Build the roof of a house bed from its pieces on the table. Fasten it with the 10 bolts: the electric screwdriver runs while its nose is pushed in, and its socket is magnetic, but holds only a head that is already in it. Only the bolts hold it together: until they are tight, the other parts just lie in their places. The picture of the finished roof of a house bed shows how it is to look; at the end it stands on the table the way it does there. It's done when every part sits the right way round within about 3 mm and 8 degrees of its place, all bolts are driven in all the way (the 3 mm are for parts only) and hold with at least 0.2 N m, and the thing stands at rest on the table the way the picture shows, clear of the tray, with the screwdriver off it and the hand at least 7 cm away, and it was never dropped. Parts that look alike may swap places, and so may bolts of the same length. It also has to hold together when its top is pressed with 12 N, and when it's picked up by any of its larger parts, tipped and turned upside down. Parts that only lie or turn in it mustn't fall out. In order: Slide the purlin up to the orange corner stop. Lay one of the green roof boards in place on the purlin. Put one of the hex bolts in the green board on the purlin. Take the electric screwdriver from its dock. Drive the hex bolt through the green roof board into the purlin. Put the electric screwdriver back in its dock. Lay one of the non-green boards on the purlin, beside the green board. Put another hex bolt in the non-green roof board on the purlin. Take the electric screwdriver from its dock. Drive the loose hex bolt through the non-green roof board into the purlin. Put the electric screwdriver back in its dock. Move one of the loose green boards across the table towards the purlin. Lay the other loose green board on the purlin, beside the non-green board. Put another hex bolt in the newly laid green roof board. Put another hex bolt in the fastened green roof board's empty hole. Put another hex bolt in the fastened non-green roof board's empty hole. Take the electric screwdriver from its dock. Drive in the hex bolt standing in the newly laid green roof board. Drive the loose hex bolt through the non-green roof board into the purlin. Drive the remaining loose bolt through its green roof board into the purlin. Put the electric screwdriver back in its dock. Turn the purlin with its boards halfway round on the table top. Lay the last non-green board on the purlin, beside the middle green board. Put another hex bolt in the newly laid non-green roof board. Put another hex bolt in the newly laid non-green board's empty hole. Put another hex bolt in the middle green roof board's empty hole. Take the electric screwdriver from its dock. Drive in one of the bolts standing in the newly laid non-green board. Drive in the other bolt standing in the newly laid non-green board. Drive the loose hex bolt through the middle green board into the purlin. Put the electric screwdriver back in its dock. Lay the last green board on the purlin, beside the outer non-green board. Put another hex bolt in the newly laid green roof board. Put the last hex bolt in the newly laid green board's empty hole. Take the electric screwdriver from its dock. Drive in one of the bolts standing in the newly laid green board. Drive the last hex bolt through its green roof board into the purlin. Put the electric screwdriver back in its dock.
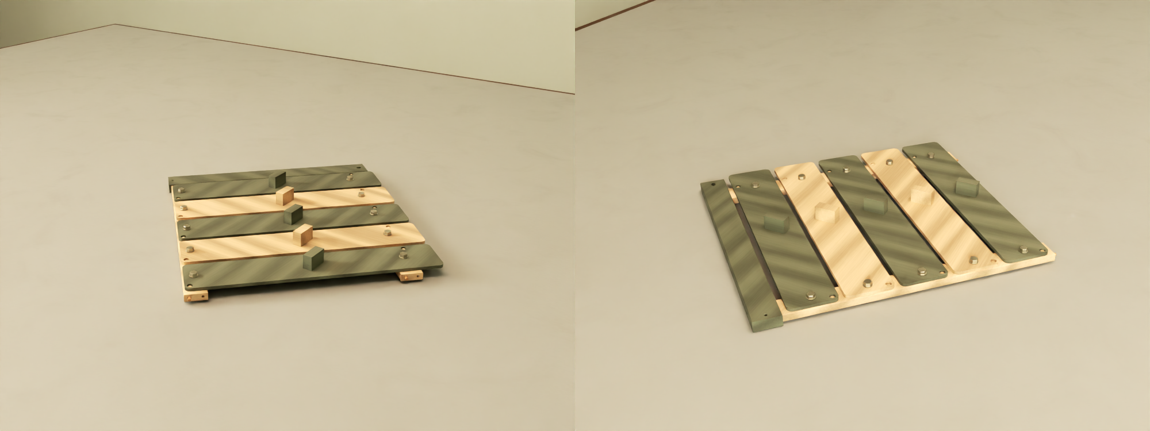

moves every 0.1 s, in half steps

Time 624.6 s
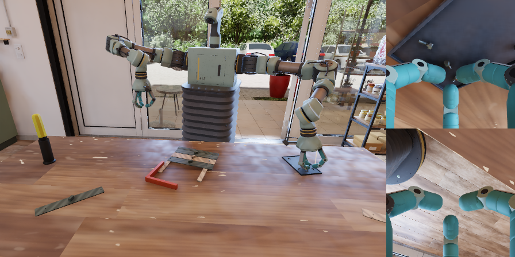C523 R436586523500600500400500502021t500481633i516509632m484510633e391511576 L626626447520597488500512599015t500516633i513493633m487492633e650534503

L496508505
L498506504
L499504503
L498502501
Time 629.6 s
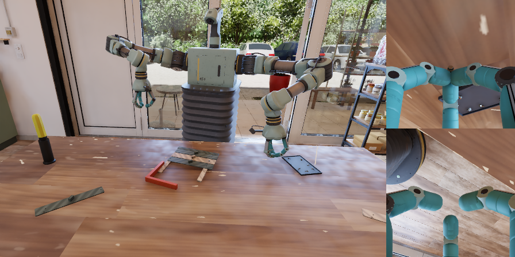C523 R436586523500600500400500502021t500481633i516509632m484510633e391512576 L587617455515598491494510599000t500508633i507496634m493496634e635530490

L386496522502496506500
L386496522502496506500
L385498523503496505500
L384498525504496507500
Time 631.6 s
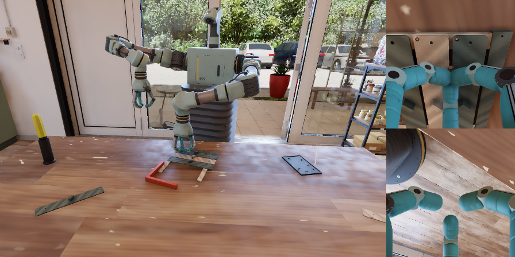C523 R435586523500600500400500502021t500481633i516509632m484510633e391511576 L490623473501600499482501598000t500508633i507496634m494496634e557545476

L503508501
hold
hold
hold
hold
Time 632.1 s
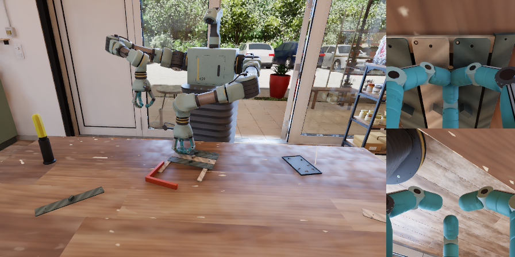C523 R435586523500600500400500502021t500481633i516509632m484510633e391511576 L490625473500600499482501598000t500508633i507496634m494496634e557546476

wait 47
L501500502501500502500
L503502501
L504504502
L504504502
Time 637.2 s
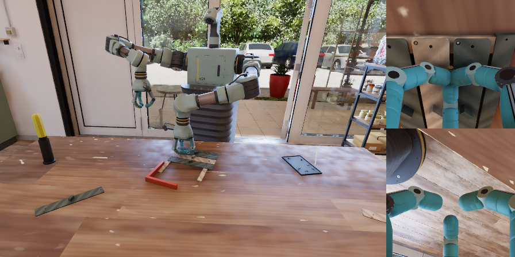C523 R435586523500600500400500502021t500481633i516509632m484510633e391512576 L490625473499600500482500598000t500508633i507496634m494496634e558546476

L504504502
Li497501498m503502498
Lt500499499i499501499m501501499
Lt500503499i502499499m497499499
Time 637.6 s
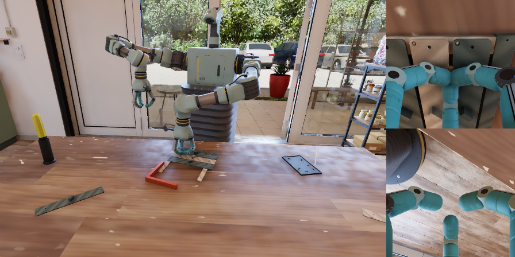C523 R435586523500600500400500502021t500481633i516509632m484510633e391512576 L490626473499600500482500598000t500508633i507496634m494496634e558547476

hold
Lm498499499
L501498502
hold
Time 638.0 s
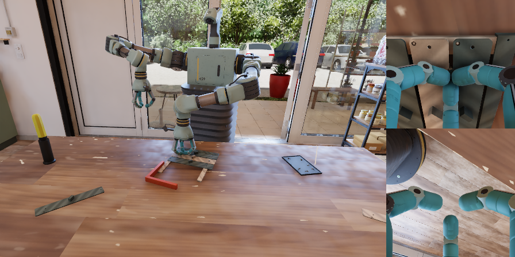C523 R435586523500600500400500502021t500481633i516509632m484510633e391512576 L490626473500600500482500598004t500510633i509495632m491495633e558547476

hold
L502496503
L503496505
hold
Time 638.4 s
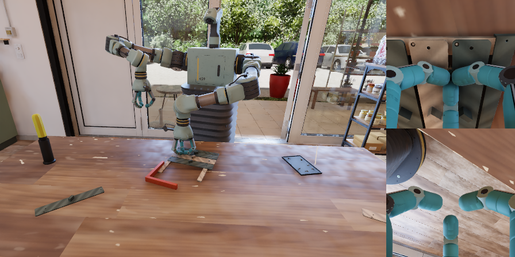C523 R435586523500600500400500502021t500481633i516509632m484510633e391512576 L490626474500600500482500598005t500510633i509495632m491495632e558547476

L505498504
hold
hold
L502498503t500503500i503498500m497498500
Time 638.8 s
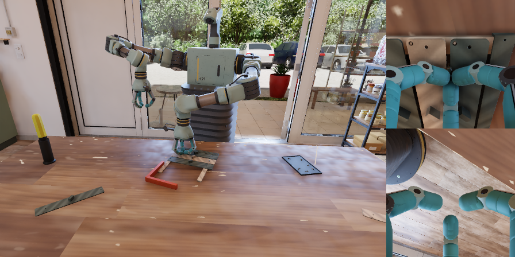C523 R435586523500600500400500502021t500481633i516509632m484510633e391512576 L491626474499600500482500598005t500510633i509495632m491495632e558547476

hold
hold
hold
L503496501t500502500i502499500m498499500
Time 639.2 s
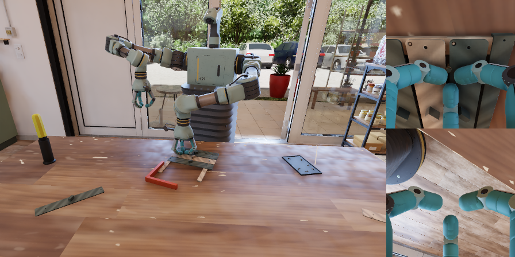C523 R435586523500600500400500502021t500481633i516509632m484510633e391512576 L491626474500600500482500598011t500513633i511494632m488493632e558547476

L503494501t500502500
L503490501
L502484499i501499500
L501478497
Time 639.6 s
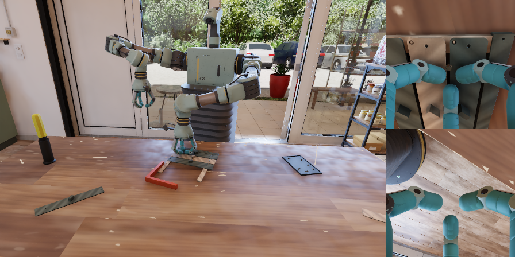C523 R435586523500600500400500502021t500481633i516509632m484510633e391512576 L491625474499600500482500598014t500515633i513493632m487492632e558546476

L502474499
L502474499
L503480501
hold
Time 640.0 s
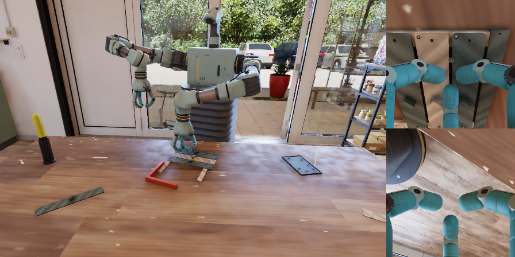C523 R435586523500600500400500502021t500481633i516509632m484510633e391512576 L490621473499600500482500598015t500515633i513492632m487492632e558543475

hold
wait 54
L503496501
L506488501
L513482501500498500500
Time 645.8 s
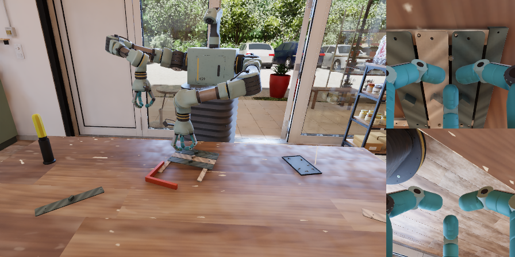C523 R435586523500600500400500502021t500481633i516509632m484510633e391512576 L491620473500600500482500598015t500515633i513492632m487492632e558543475

L528476498498494501500
L550476492499490503500
L576480484499488503500
L596490481501486502500
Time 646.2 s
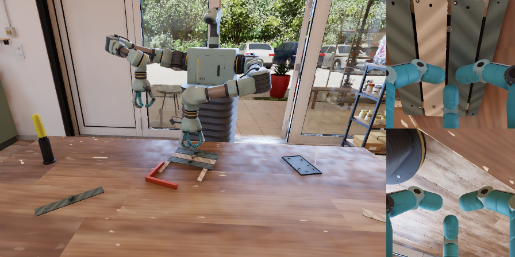C523 R435586523500600500400500502021t500481633i516509632m484510633e391511576 L501617471498600499476501597015t500515633i513492632m487492632e568540473

L608498477501484502500
L615502477499482503500e610506498
L615502477498480501500
L614502478498482501500
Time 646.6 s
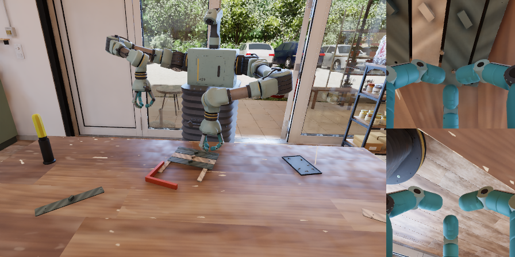C523 R435586523500600500400500502021t500481633i516509632m484510633e391512576 L522617467497600498464501593015t500515633i513492632m487492632e589540472

L614500478500482500500
L614500478501482502500
L615500480501482502500
L616500482499482503500
